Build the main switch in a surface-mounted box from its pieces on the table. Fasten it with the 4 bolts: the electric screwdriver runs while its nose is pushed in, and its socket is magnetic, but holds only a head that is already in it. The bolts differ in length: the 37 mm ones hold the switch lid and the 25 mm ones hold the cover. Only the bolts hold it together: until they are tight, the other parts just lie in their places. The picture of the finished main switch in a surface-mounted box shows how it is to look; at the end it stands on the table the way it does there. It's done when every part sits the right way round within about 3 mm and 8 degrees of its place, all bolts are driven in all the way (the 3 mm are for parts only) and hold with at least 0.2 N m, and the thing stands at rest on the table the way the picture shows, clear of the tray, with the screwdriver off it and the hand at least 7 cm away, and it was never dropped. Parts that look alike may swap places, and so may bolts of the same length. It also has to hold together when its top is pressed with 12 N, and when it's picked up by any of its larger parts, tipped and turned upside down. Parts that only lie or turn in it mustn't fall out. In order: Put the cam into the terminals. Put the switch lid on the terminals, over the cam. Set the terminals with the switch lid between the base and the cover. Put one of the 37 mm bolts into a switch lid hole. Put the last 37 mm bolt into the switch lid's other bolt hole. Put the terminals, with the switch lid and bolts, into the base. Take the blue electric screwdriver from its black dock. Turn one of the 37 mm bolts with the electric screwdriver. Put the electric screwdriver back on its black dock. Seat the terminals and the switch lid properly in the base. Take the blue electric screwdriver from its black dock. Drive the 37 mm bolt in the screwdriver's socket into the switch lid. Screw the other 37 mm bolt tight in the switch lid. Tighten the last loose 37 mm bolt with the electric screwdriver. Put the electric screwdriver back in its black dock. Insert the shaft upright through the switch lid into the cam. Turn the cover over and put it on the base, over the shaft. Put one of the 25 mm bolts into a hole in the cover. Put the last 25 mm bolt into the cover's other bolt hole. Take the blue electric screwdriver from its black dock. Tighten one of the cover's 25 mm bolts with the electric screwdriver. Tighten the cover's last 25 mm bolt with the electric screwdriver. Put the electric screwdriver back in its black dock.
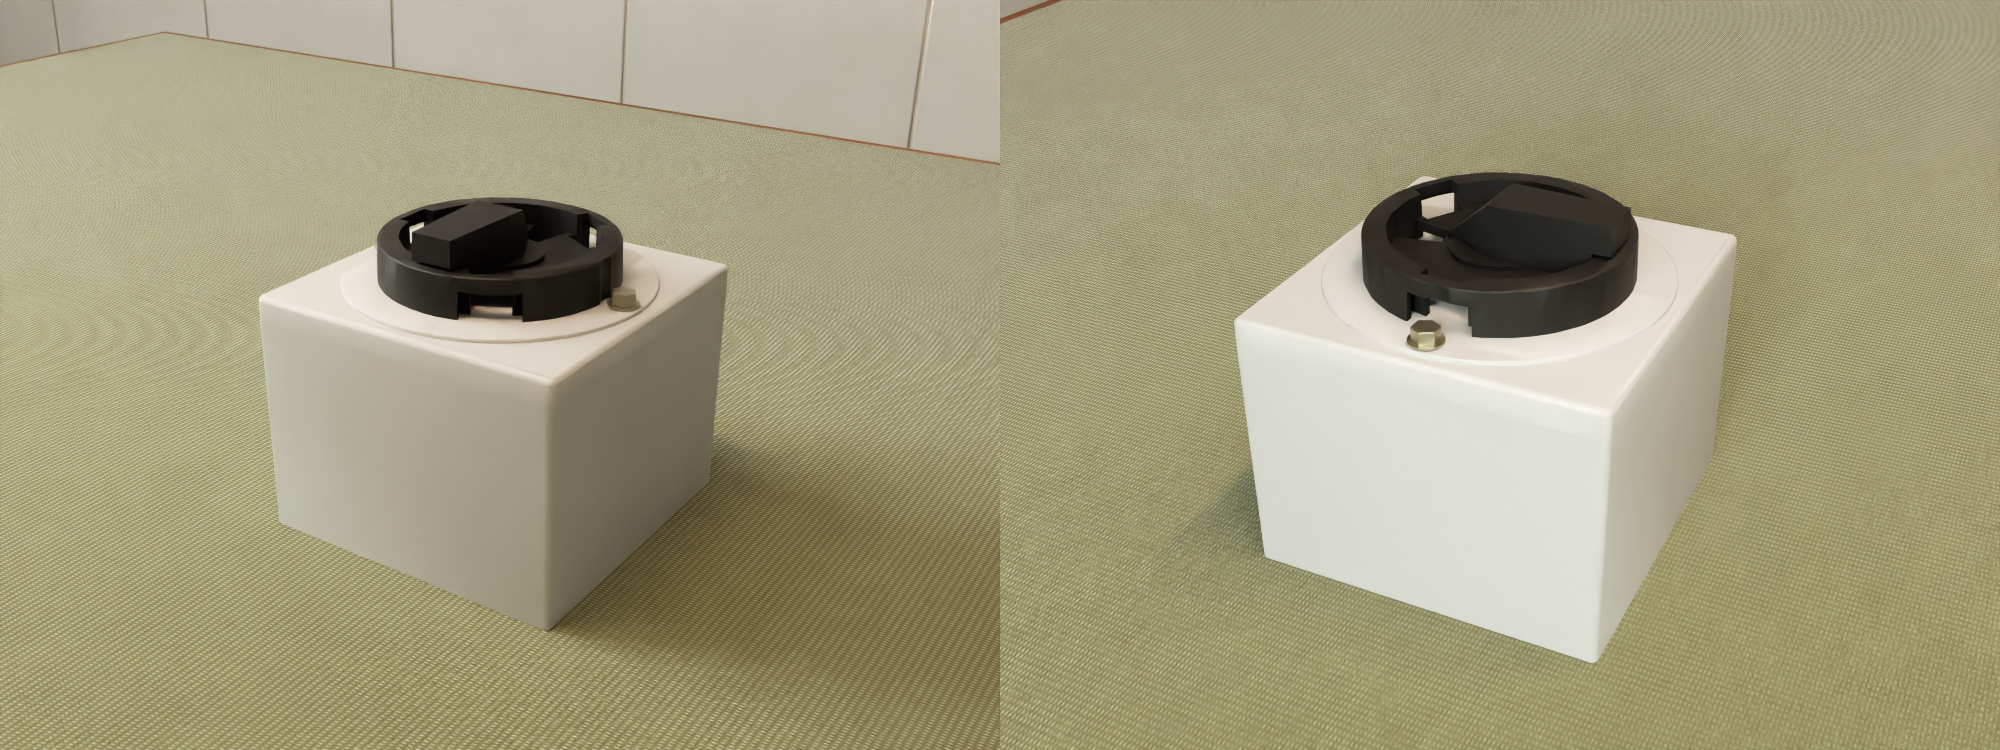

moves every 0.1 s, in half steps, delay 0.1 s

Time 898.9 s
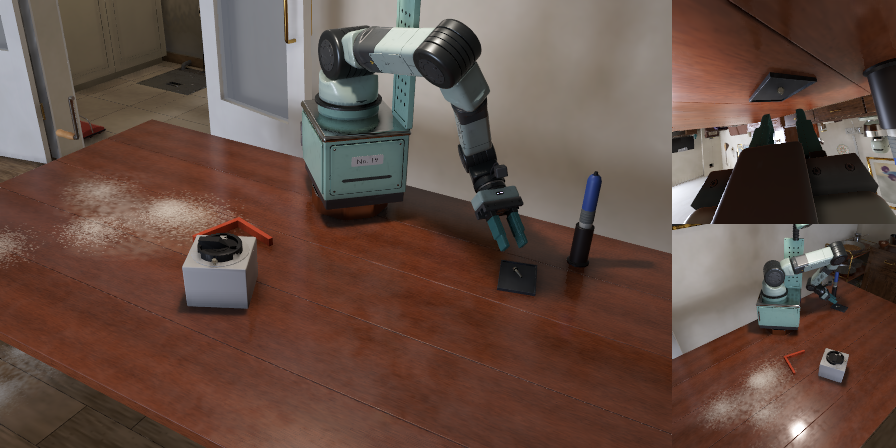C528 R598687570528559424594500534019e554585578

R508536479500502500500
R508538477500502500500
R508532479
R503524486
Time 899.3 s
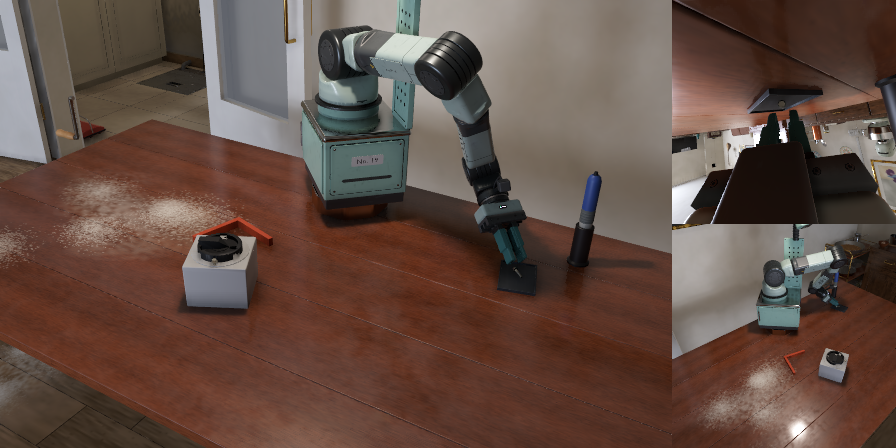C528 R599694566527559424594500533017e554590577

R501514492
hold
hold
hold
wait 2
